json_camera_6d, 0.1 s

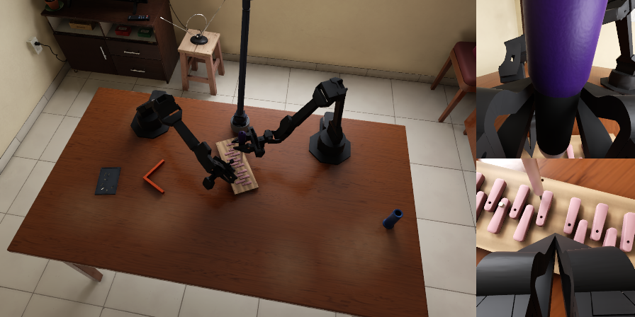R -22 62 1597, 46 15 88, 63 64 -44, 0. L -14 -59 1495, -97 20 -14, -25 -80 54, 29. Camera 1395, -1 -55 -83
{"right": {"position": [-0.022, 0.062, 1.597], "rotation": [0.628, -0.751, -0.203, 0.628, 0.644, -0.438], "gripper": 0.000}, "left": {"position": [-0.014, -0.059, 1.495], "rotation": [0.007, -0.561, -0.828, -0.245, -0.803, 0.543], "gripper": 0.029}}

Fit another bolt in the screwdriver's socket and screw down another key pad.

{"right": {"position": [-0.022, 0.062, 1.597], "rotation": [0.629, -0.750, -0.204, 0.627, 0.645, -0.438], "gripper": 0.000}, "left": {"position": [-0.014, -0.059, 1.495], "rotation": [0.007, -0.561, -0.828, -0.245, -0.803, 0.543], "gripper": 0.019}}
